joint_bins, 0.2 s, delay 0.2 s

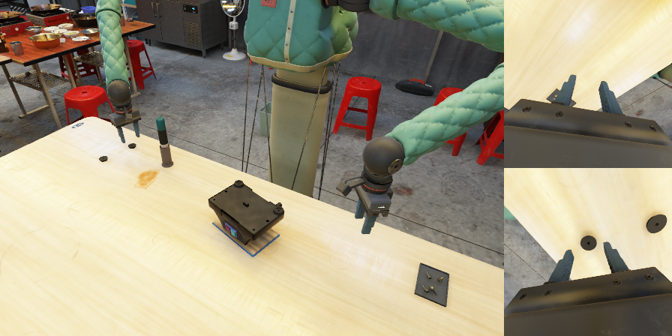R joints 76 77 -122 114 -116 51 -27, 497 -509 50, 0 0 -100, 97 -26 0, 56. L joints 70 76 -96 112 -105 68 -17, 615 497 178, 0 0 -100, -83 -56 0, 44. Torso joints 853. Camera 1282 541 797, -70 -40 -60, -50 86 2

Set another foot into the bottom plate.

125 126 128 125 127 125 129 107 128 128 128 128 128 128 128 101 128
